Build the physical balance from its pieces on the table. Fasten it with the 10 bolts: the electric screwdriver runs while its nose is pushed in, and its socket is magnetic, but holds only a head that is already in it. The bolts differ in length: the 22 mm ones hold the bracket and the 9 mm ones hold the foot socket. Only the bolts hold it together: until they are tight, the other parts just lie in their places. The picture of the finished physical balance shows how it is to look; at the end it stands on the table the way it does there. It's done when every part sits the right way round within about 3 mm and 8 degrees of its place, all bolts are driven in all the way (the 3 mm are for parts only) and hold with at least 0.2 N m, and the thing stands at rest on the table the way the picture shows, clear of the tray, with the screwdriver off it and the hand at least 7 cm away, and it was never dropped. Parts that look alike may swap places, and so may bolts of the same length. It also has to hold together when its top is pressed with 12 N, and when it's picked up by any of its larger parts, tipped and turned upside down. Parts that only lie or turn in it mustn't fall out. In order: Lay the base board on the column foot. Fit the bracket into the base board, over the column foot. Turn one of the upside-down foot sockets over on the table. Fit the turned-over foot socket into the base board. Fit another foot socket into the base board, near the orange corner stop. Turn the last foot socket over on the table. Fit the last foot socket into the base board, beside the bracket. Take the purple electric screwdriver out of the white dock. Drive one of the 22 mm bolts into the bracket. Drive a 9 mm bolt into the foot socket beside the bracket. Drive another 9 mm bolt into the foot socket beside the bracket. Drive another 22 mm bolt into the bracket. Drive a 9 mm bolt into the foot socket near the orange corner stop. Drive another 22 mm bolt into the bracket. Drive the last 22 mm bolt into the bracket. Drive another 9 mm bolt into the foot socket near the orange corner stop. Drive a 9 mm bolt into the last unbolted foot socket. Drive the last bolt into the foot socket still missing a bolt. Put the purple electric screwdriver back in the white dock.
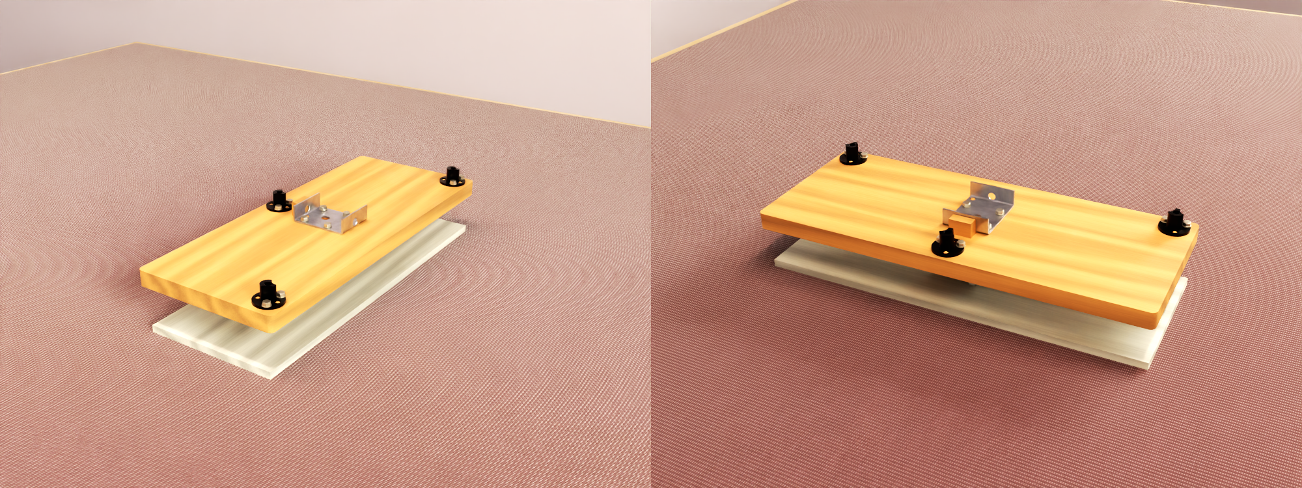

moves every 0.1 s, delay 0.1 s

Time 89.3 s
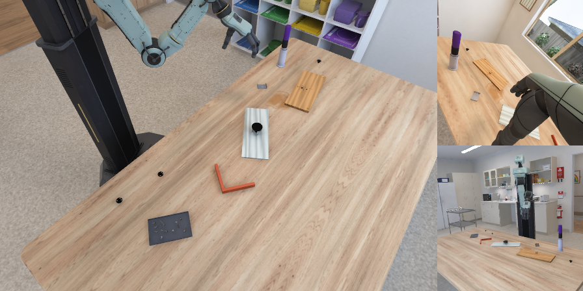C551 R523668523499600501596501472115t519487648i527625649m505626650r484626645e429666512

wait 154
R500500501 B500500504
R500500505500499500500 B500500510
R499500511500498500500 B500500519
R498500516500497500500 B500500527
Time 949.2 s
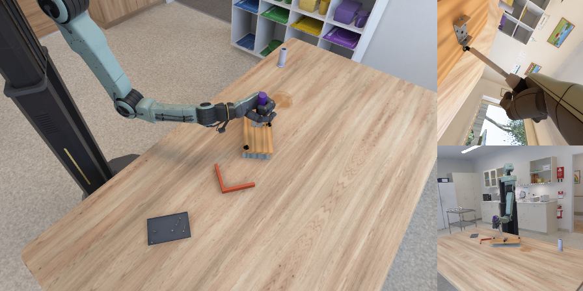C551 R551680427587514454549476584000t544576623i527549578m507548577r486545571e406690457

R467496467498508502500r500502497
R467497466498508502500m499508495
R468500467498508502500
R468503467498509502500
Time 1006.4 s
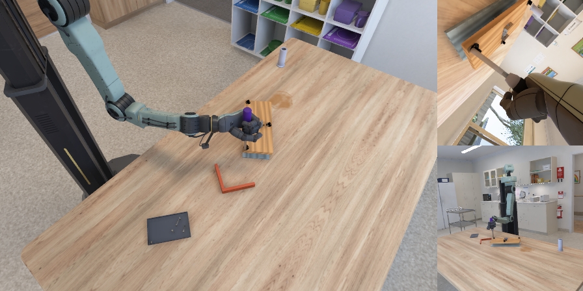C551 R539686411581503441559500581000t544576623i527549577m507548577r487545571e399695458

Ri500507492
hold
hold
hold
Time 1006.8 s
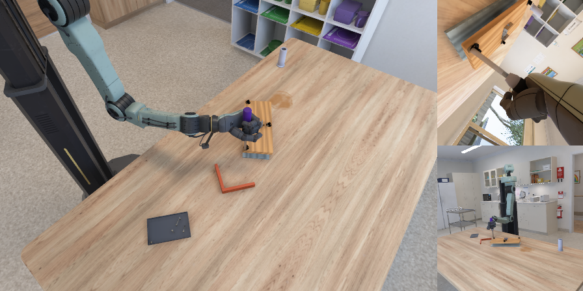C551 R539686411581503441559500581000t544576623i527549577m507548577r487545571e399695458

hold
hold
hold
hold
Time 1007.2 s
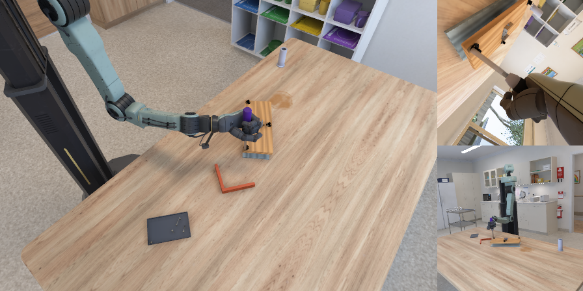C551 R539686411581503441559500581000t544576623i527549577m507548577r487545571e399695458

Ri501507492
hold
hold
hold
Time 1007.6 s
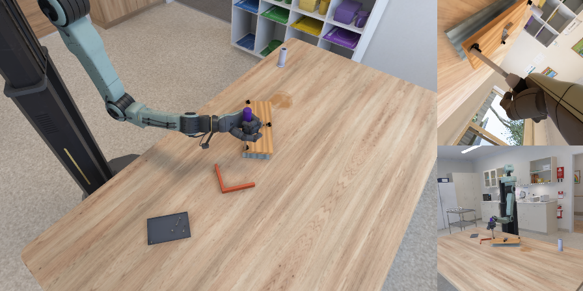C551 R539686411581503441559500581000t544576623i527549577m507548577r487545571e399695458

hold
R500503500499500500500
R500502499500500501500
R500502498501500501500
R500502496503499500500
R499504492507499500500
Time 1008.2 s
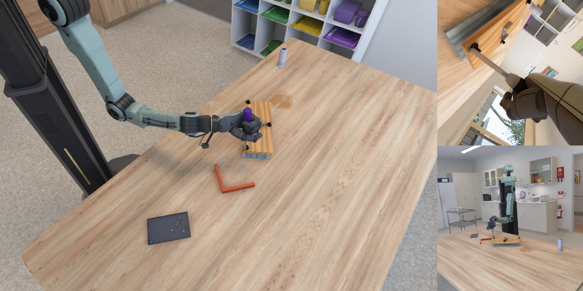C551 R539686410581505441559499581000t544576623i527549577m507548577r487545571e400695458

R498506487511500499500
R497508484513500499500
R497509483513500499500
R498509485513500499500
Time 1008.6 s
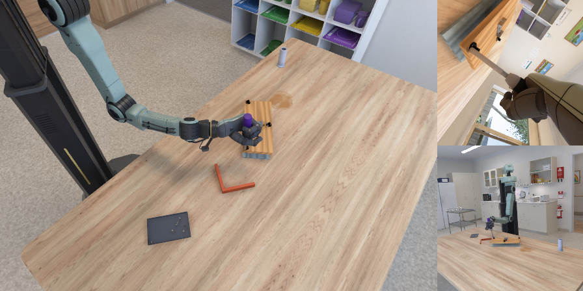C551 R538689404581514443558484580000t544576623i527549577m507548577r487545571e401694455

R498509486511500499500i501507493
R498505492507500499500
hold
R500497500
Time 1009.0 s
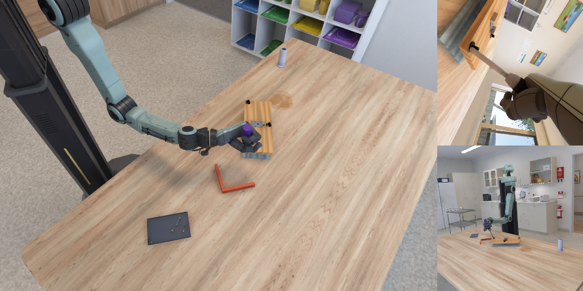C551 R538692399581520445558472576000t544576623i527549578m507548577r487545571e402694453

R500494500
R500489500500500501500m500509496
R500485500
R500489500
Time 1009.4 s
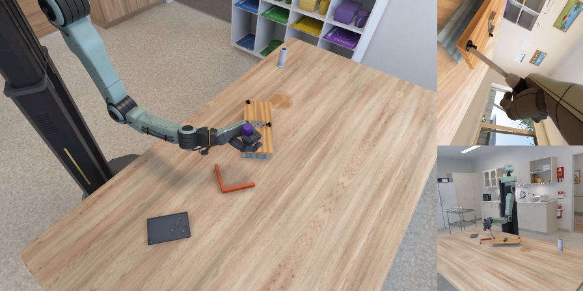C551 R538689399581520445558473576000t544576623i527549578m507548577r487545571e403693453

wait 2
R500499500
hold
Rm500508495
hold
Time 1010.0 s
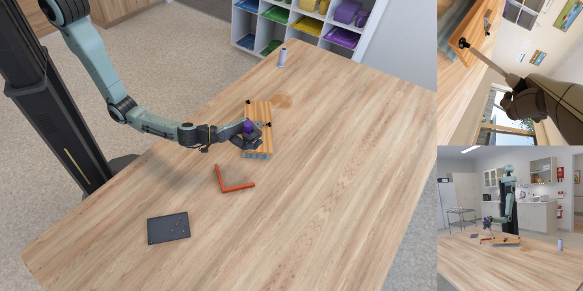C551 R538687400581520445558473576000t544576623i527549577m507548577r487545571e403693453

hold
hold
hold
hold
hold
hold
Rm499508495
Rr500502497
hold
hold
hold
hold
hold
Rm500508496
hold
hold
hold
hold
hold
hold
Rm500508495
Ri500507493
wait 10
Ri501507493m501508496
hold
hold
hold
Rm500508495
hold
Rm499508495
hold
hold
R499499500
R494493495500503501500r499502497
R487488488500507502500
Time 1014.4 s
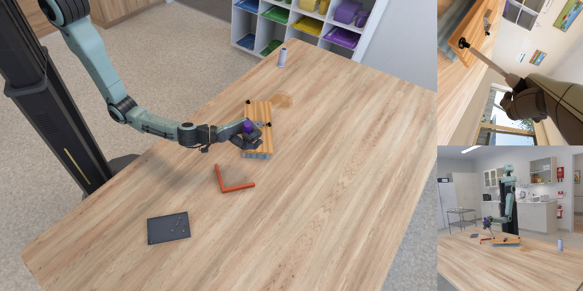C551 R537687399581521445559473576000t544576623i527549578m507548577r487545571e402694453

R481490482500511503500
R477497479500515503500
R474501476499517503500r500502497
R473503475499517504500
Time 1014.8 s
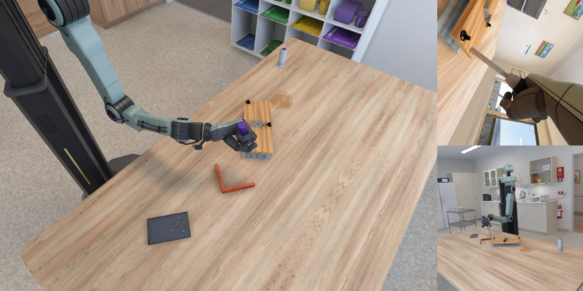C551 R528684390569523431573476564000t544576623i527549578m507548577r486545571e397695456

R473504477499517504500
R474504480499517504500
R475503482499516503500
R477502483499515503500
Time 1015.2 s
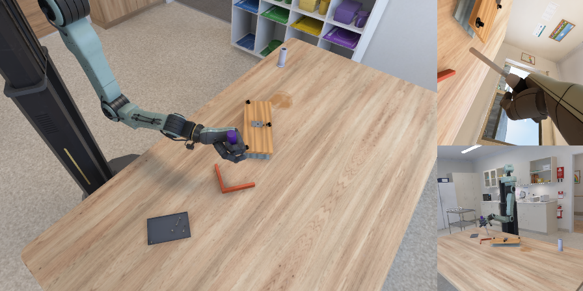C551 R516686379548524416587482545000t544576623i527549578m507548577r486545571e392696460

R478503483499515503500
R477502483499515503500
R477502484499515504500r501502497
R477502484500516504500
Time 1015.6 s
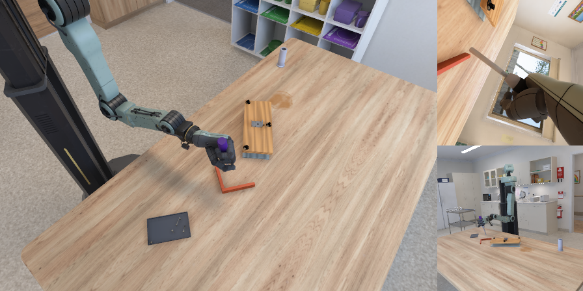C551 R505687371528524407596486525000t544576623i527549578m507548577r486545571e390696461

R476503482500517503500
R474503481499518504500
R473503481499519504500
R474503481499519504500
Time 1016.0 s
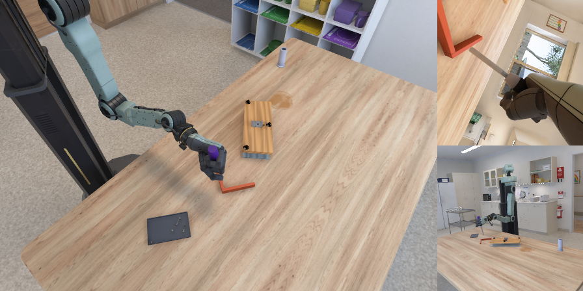C551 R493689363502523403600492501000t544576623i527549578m507548577r487545571e391696461

R475504482499519504500r499502497
R475504483499520504500
R475502483499520504500
R476501484499519504500m501508496
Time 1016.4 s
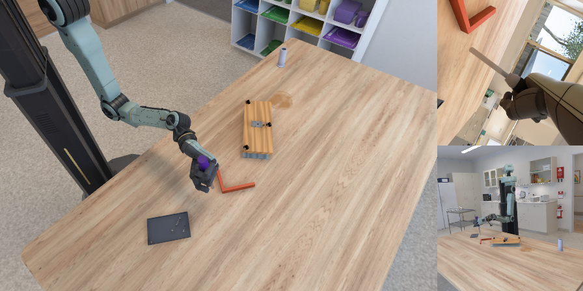C551 R481690354474520406596497473000t544576623i527549578m507548577r486545571e395696459

R478501484499519504500
R479501483499519504500
R479501484499519504500
R479502486500519504500
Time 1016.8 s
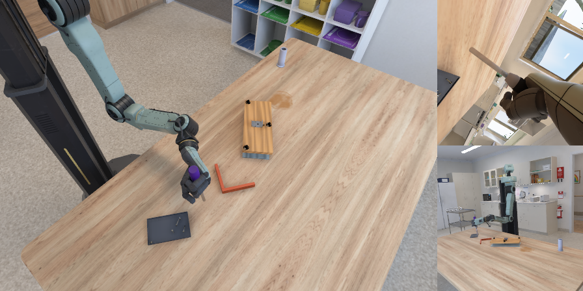C551 R470691347447516416585501447000t544576623i527549578m508548577r486545571e403694454

R479502486500519504500m500508496
R480502486499519504500
R481502486499519503500m499508495
R482502485500519503500
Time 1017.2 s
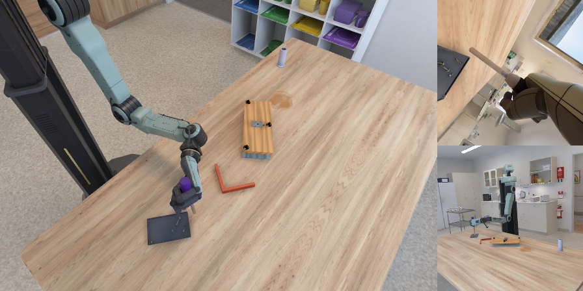C551 R460691342425510434566504425000t544576623i527549578m508548577r486545571e411690447

R482501485500519503500
R484502486499517503500
R490508491500511502500
R495511496501506500500r500502498
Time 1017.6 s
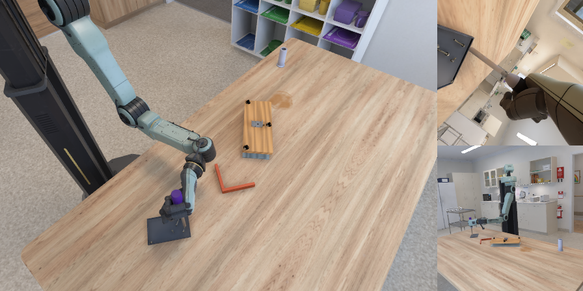C551 R452692336410504456545505411000t544576623i527549578m507548577r486545571e420684439

R498507499
hold
hold
hold
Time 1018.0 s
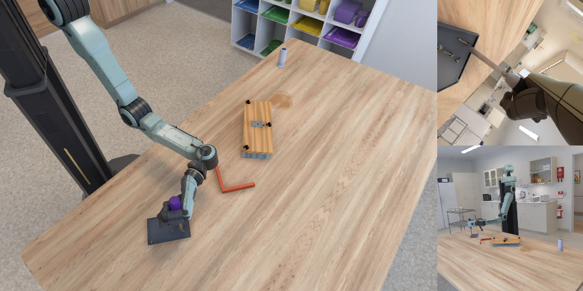C551 R451695336409504459541506409000t544576623i527549578m507548577r487545571e421684438

R500499500500500499500
hold
Rr501502497
hold
hold
hold
hold
R500500501500500499500r499502497
hold
hold
R500499500
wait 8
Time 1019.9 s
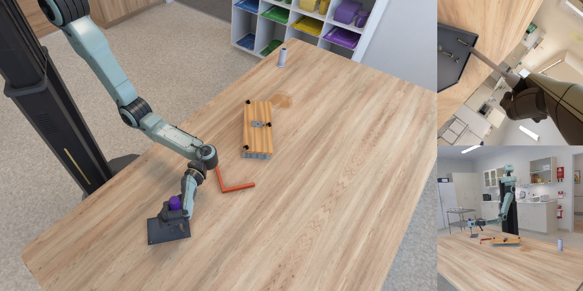C551 R451695336409505459542506409000t544576623i527549578m507548577r487545571e421684438

Rm500508496
hold
Rr500501497
hold
hold
hold
Rm500508495
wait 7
Rr500502498
hold
hold
hold
hold
R501501502
R503502504500501499500r500502497
R503503503
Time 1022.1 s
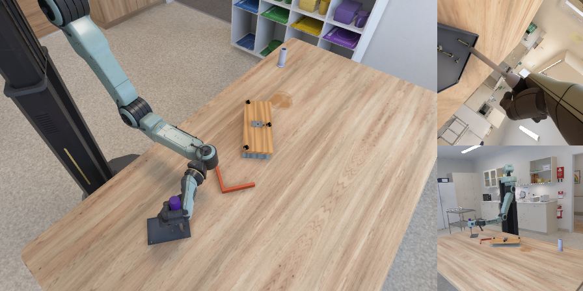C551 R451696336409505459541506409000t544576623i527549578m507548577r487545571e421684438

R501503501500501499500
R499505500
R498505500500499499500
R500504497501494499500
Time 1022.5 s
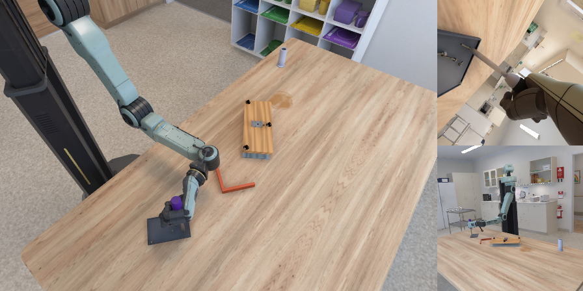C551 R452697337409505460540505409000t544576623i527549577m507548577r487545571e422683438

R502503494501487500500
R503503493500483500500i501507493
R503503493499483500500
R504502492499482501500
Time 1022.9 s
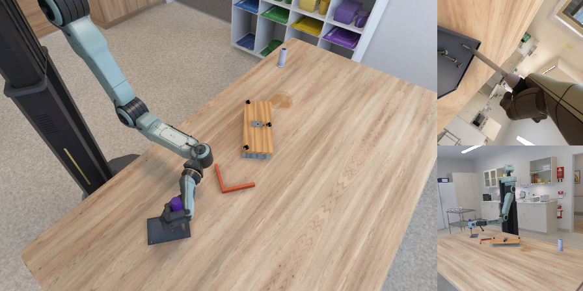C551 R453698334418507443557505418000t544576623i527549577m507548577r487545571e413689443

R505502492500482501500
R505502493499482501500
R505501493499482501500
R506502494499482501500
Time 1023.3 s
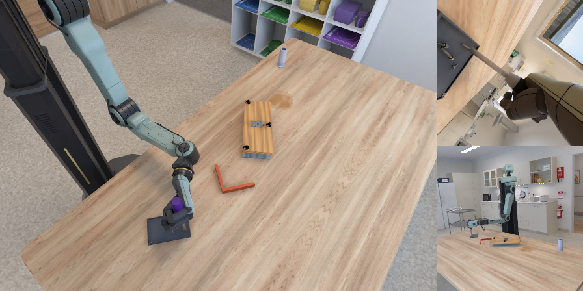C551 R456698329435507424576504436000t544576623i527549577m507548577r487545571e403692448

R506503494499481501500
R507503495499481501500
R508503496499482501500
R508503497499483501500
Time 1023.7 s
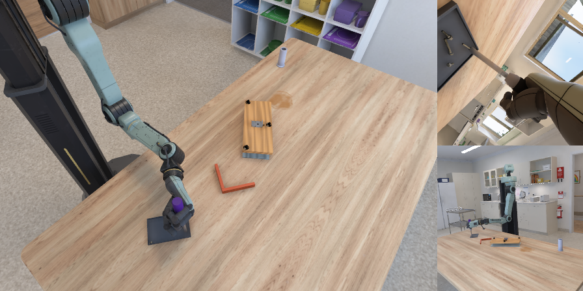C551 R461698326458507409591504458000t544576623i527549577m507548577r487545571e396695452

R507503497499484500500
R506503497499486500500
R504502498499489500500
R503502498499491500500
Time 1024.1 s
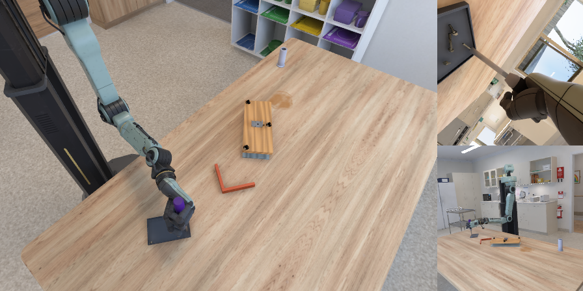C551 R465698325479507402598504479000t544576623i527549577m507548577r487545571e393695453

R503502498499492501500
R503502499498492501500
R502502499498493500500
R502502499499494500500
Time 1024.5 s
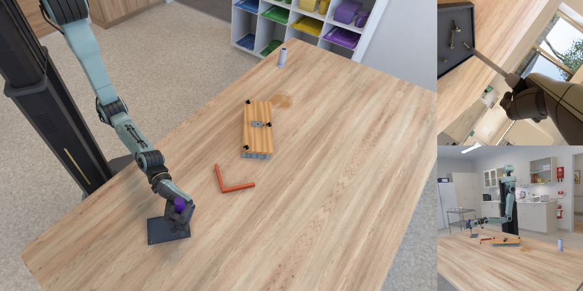C551 R467698324491507401600504492000t544576623i527549577m507548577r487545571e391695452

R502503499499494500500
R502503499499494500500
R502503499499495500500
R503503499499494500500
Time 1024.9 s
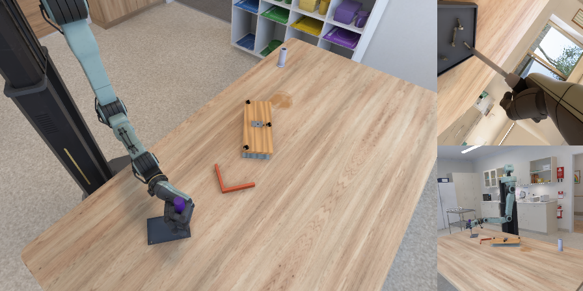C551 R469698324500507400600503501000t544576623i527549577m507548577r487545571e391695452

R504503500499493501500
R504502500498492501500
R504503500499492500500
R505502500499491500500
